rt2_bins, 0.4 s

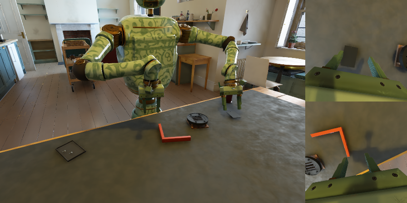R 427 -180 878, 0 0 -100, -35 -94 0, 52. L 514 283 818, 40 -14 -91, -33 -94 0, 76. Base. Camera 1074 -507 1252, -81 42 -41, 46 89 -1

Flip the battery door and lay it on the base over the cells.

0 128 128 128 128 128 128 135 129 141 122 128 128 128 80 128 128 128
